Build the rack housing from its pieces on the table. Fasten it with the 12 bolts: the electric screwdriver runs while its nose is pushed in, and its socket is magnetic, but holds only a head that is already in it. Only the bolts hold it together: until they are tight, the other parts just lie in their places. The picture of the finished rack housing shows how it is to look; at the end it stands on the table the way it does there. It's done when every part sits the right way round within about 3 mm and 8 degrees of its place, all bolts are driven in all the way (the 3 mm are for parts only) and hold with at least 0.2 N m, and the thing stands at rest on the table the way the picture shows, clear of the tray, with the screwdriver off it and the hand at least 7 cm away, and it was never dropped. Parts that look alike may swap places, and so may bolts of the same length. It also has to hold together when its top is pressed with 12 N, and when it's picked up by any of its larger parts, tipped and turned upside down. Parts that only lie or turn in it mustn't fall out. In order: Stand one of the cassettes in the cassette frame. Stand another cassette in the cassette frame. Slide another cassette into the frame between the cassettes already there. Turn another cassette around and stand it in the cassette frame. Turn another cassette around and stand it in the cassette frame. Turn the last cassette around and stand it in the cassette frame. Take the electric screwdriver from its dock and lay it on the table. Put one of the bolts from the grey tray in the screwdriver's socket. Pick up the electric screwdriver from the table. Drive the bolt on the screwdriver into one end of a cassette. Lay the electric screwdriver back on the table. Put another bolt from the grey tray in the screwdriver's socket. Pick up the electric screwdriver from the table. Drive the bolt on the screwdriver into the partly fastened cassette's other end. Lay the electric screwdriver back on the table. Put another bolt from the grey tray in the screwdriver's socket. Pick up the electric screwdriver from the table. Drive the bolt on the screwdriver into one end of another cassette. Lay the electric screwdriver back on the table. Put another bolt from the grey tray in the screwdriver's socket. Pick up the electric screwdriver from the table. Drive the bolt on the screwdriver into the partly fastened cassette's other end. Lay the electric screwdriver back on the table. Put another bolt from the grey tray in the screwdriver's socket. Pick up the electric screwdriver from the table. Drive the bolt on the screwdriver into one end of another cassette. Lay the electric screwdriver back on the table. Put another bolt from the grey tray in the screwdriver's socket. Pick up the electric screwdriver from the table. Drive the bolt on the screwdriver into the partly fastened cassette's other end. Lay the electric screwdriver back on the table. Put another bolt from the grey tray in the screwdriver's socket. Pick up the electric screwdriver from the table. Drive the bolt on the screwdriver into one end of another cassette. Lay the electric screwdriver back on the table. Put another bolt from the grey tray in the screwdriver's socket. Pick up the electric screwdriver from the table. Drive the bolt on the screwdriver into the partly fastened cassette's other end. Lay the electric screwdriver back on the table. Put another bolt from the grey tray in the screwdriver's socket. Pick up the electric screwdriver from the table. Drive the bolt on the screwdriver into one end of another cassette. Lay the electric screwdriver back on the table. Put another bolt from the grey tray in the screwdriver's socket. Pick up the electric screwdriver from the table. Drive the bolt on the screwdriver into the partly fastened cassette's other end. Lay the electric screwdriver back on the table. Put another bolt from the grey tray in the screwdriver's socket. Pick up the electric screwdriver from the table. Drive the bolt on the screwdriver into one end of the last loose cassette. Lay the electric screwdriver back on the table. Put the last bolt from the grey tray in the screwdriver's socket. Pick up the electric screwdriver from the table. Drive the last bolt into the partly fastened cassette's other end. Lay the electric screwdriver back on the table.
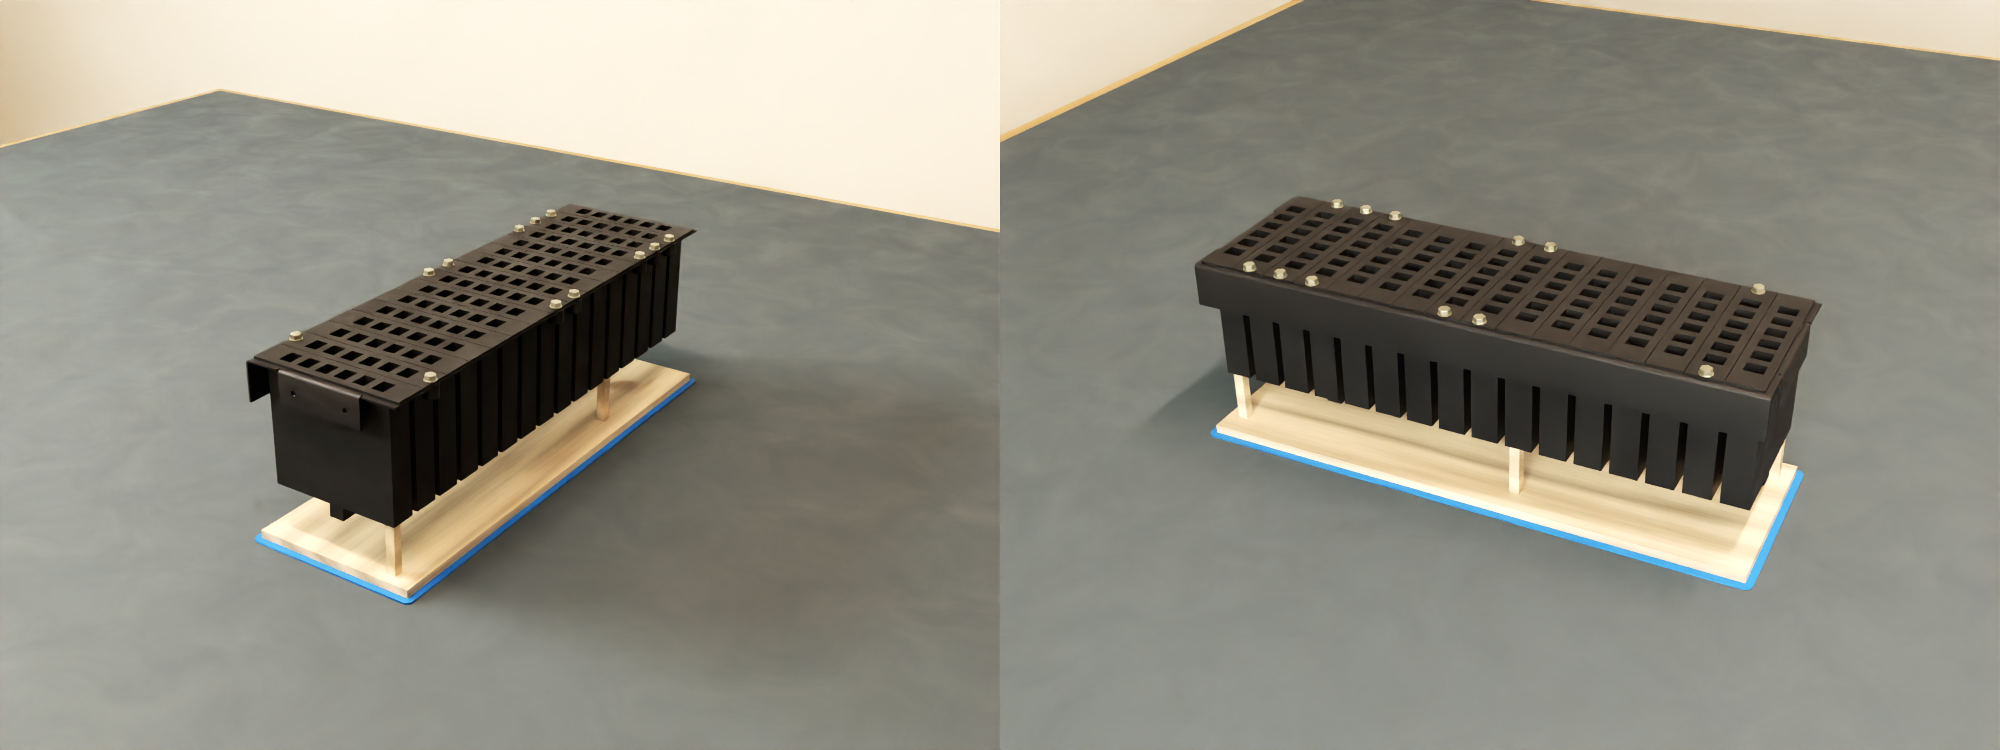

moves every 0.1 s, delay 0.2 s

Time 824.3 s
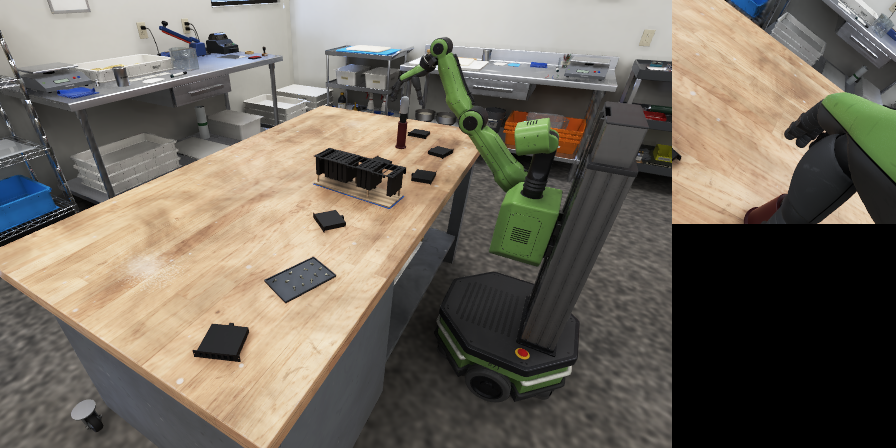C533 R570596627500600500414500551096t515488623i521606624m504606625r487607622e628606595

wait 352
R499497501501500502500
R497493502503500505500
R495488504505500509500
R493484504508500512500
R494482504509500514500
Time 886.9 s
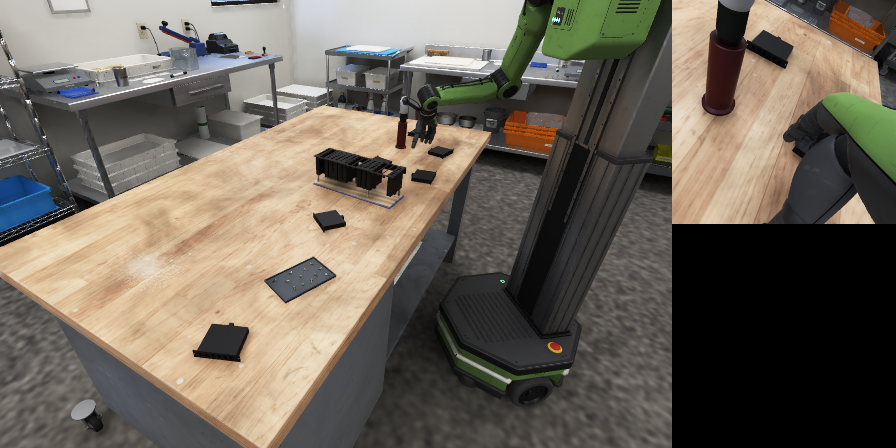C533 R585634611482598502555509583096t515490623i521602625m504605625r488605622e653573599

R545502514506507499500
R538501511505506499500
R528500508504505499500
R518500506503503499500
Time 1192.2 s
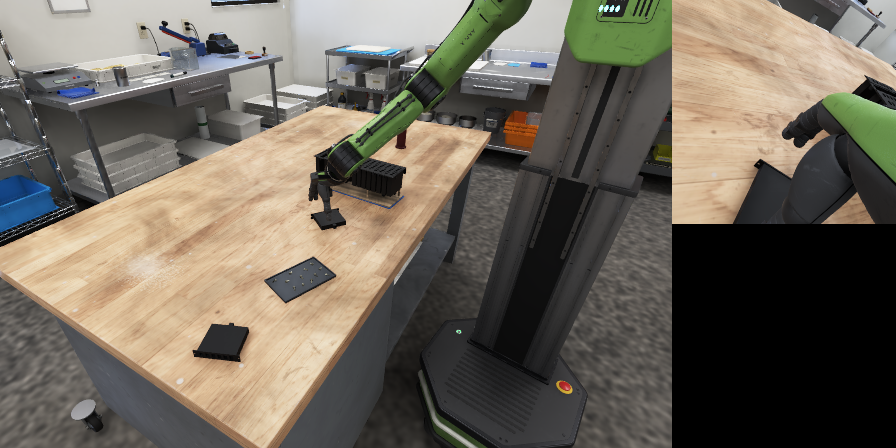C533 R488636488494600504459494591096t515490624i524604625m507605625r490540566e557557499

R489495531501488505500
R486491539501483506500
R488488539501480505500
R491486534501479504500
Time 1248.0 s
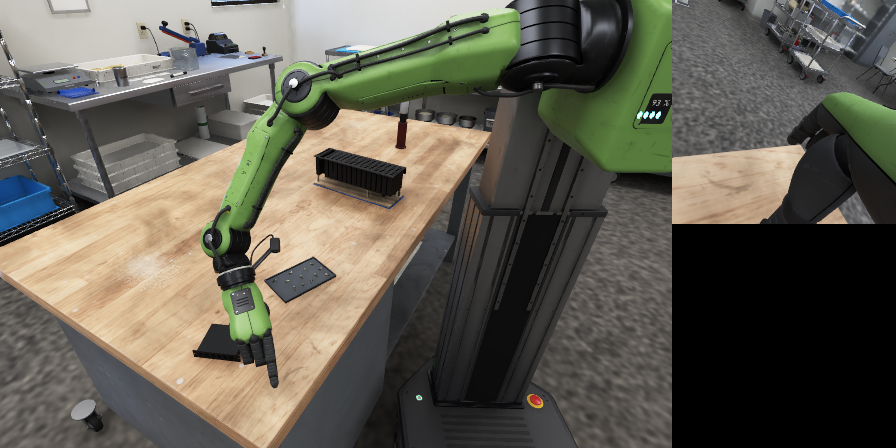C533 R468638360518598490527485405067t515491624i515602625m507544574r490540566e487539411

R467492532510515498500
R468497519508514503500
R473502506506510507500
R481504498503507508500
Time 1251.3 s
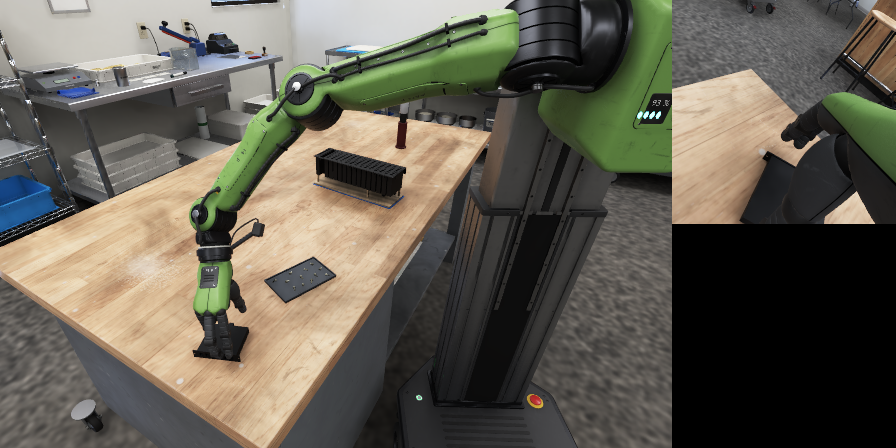C533 R449641376514599499489501401096t515491624i524601626m506603625r490540566e489541415

R501511499501501505500
R500508500500501504500
R500505500500500503500
R501502500500500502500
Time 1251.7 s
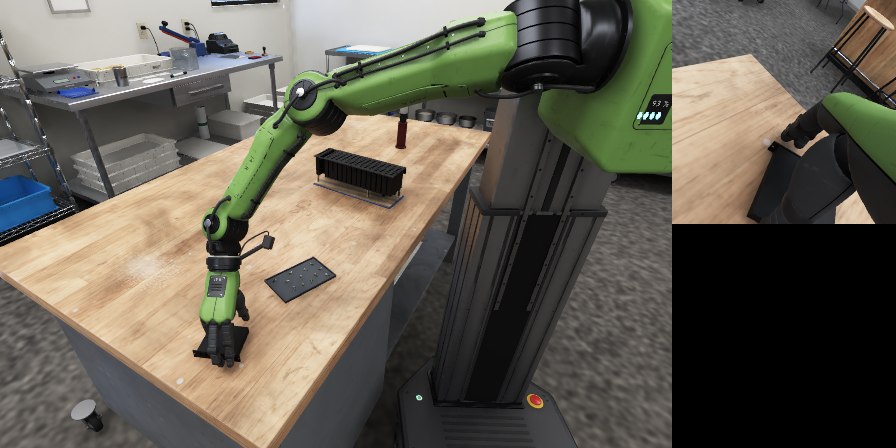C533 R449646375507600500486500401096t515491624i524601626m506603625r490540566e490544416

hold
hold
hold
hold
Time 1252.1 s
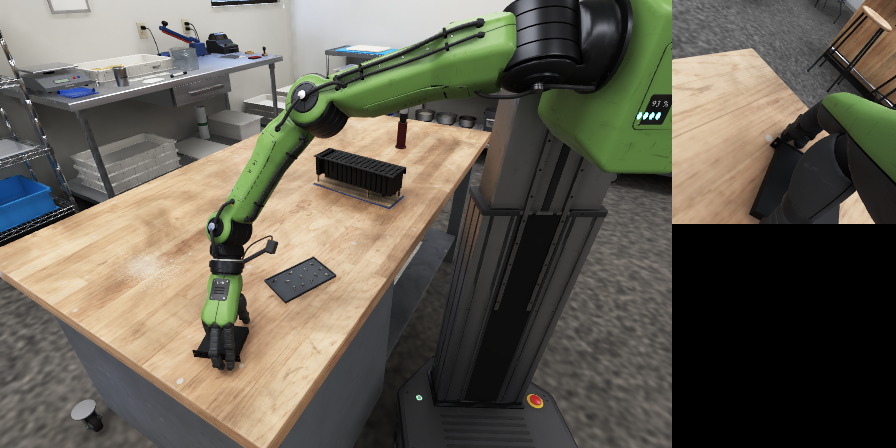C533 R449648375504600500486500401096t515491624i524601626m506603625r490540566e491545417

Rt500509500i500494499m500491500
Rt500513500i500491499m500488500
Rt500511500i500491499m500488500
Rt500511500i500489500m500488500
Rt500503500i500497500m500498500
Rt500507500i500497500m500498500r500500498
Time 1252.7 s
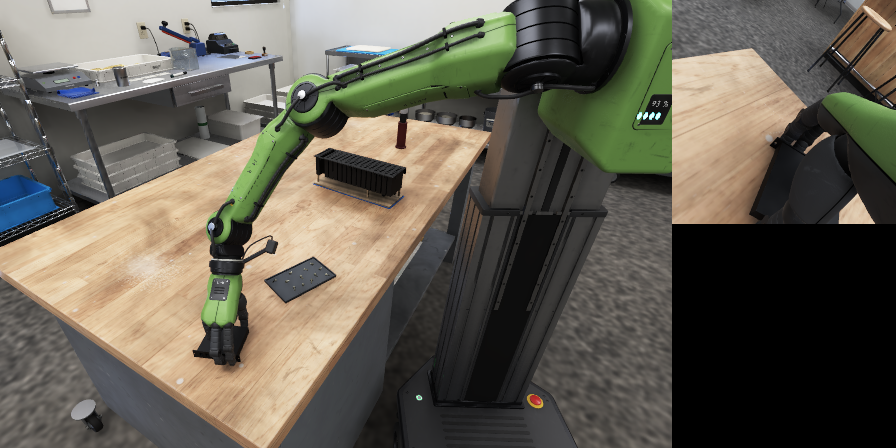C533 R449648375504600500486500401073t515503624i524591625m506591625r490540566e491545417

Rt500511500i500496500m500497500r500500497
Rt500510500r500500497
Rt500511500i500493501m500494500r500500497
Ri499493500r500500497
Rr500500497
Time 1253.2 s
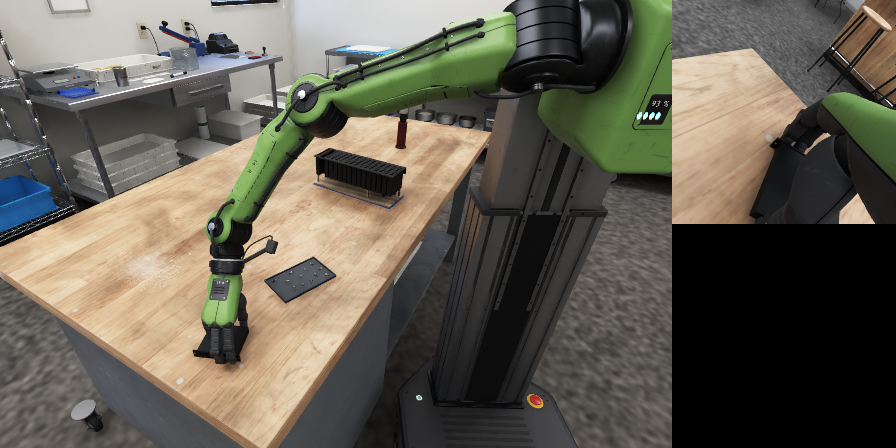C533 R449648375504600499486500401068t515506624i524589625m506589625r490540563e491545417

Rr500500497
Rr500501497
Rt501513499i500493500m500494499
Rt501520498i500490500m500490498
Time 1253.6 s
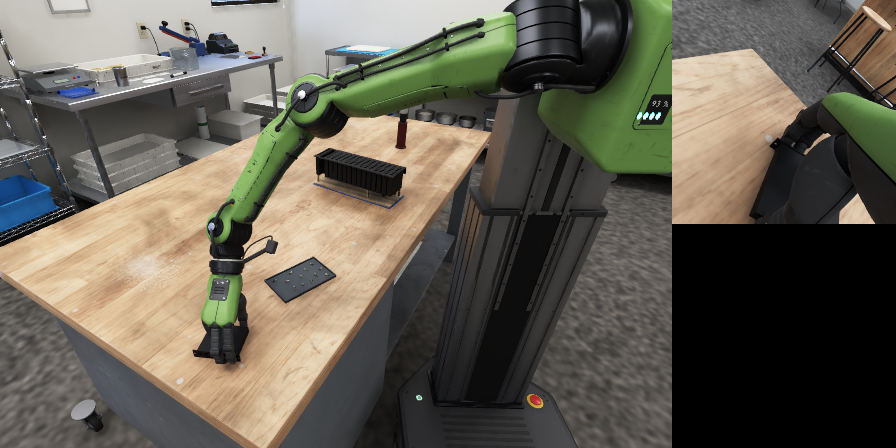C533 R449648375504600499486500401068t515506624i523588625m506588625r490540559e491545417

Rt501522498i500489500r500501499
Rt501523498i499488500m500489499
Rr500501499
hold
Rm499489499
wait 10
Rt502522499
hold
Rt502522498
hold
hold
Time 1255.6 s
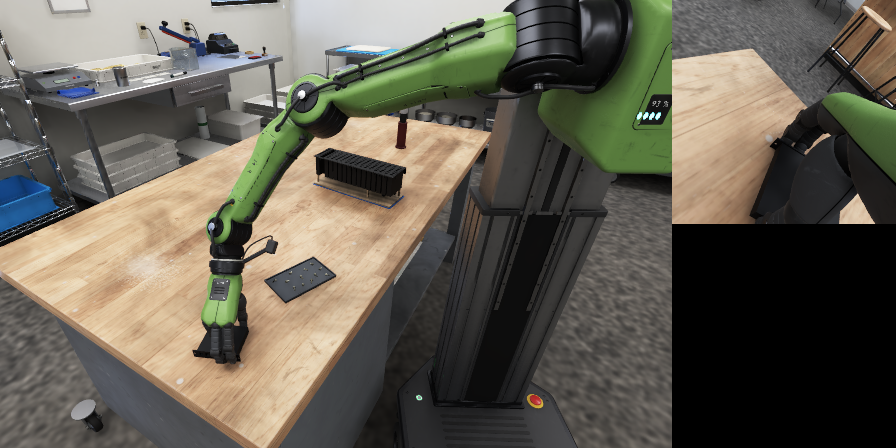C533 R449648375504600499486500401066t515507624i524588625m506588625r490543556e491545417

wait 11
R500497500
R500491500e500490500
R501483501e500482500
R501475501e500475500
R501471500e500471500
R501470500e500470500
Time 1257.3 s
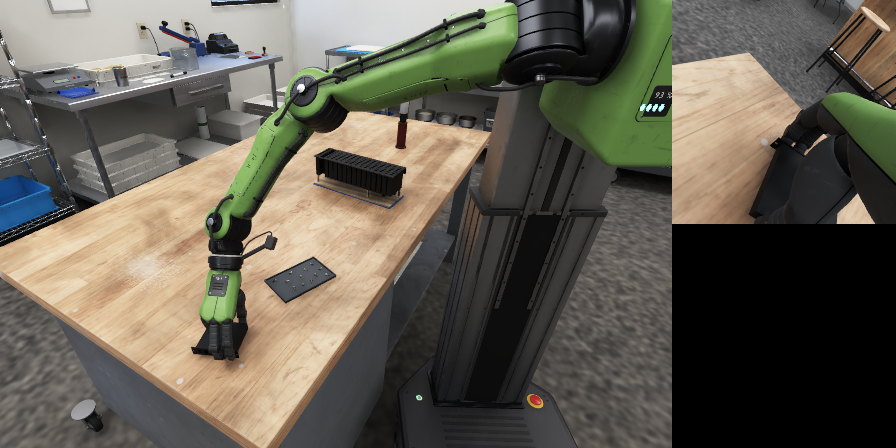C533 R449644375504600499486500401066t516507624i523588625m506587625r490543556e491541417

R501471500e501470501
R501474500e502474502
R502481500e503480503
R502489500
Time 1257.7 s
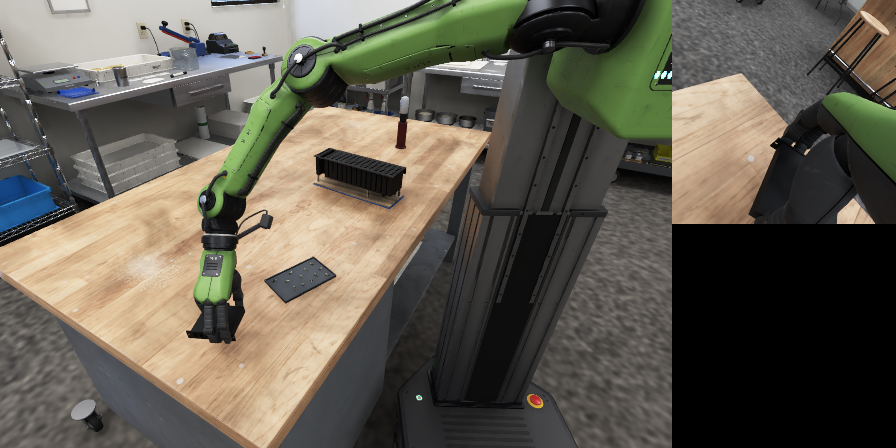C533 R449632375505600500487501401066t516507624i523588625m506587625r490543556e490530416

Rt501522498
hold
R500501500
Ri500488500
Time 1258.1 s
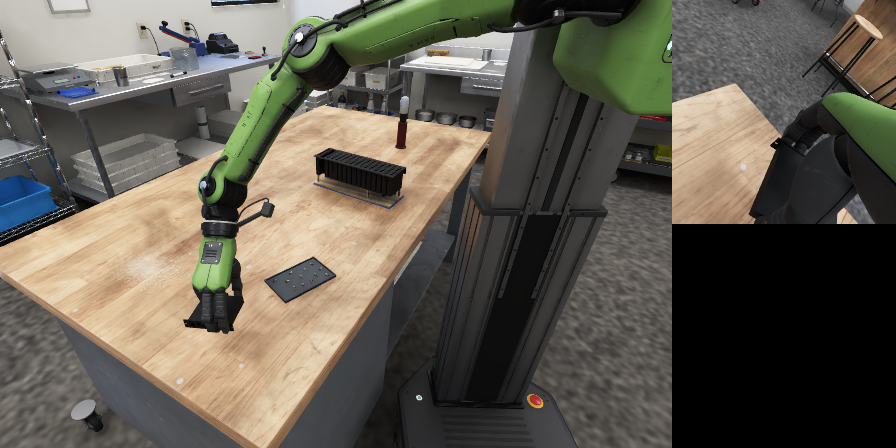C533 R449627375504600499486500401066t516507624i523588625m506587625r490543556e491524417

hold
R500499501 B500500497
R498500505500501500500t500522498 B500500488
R495502515500503500500 B500500472
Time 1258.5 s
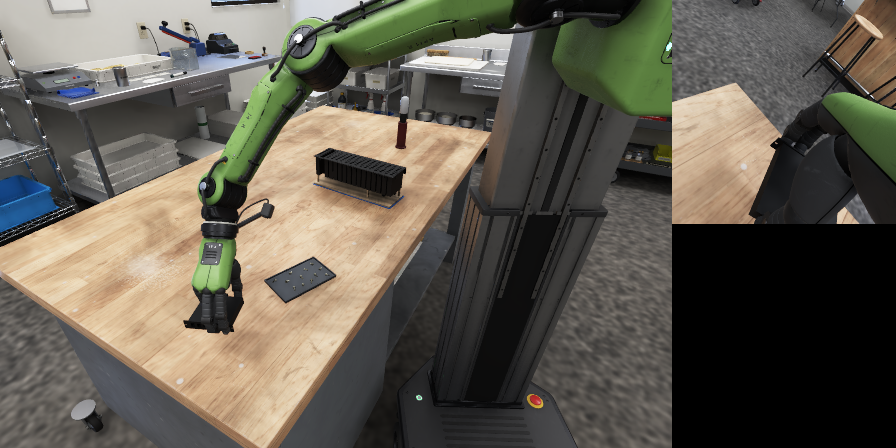C533 R449627375504600499486500401066t516507624i524588625m506587625r490543556e491524417

R493503528500505499500 B500500456
R493503537500505499500t501522498 B500500443
R496502536500505499500 B500500435
R499501529500505499500 B500500430
